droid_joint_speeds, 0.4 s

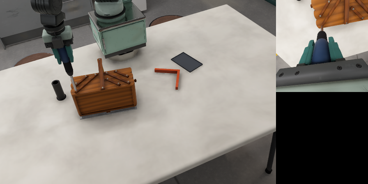R joints 29 26 -10 96 5 58 -28, 390 -326 333, 0 -1 -100, 22 97 -1, 34. Camera 1240 -337 920, -67 22 -70, 39 92 -8

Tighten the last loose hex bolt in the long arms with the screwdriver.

[0.00, 0.02, 0.00, 0.01, 0.00, -0.01, 0.00, 0.99]
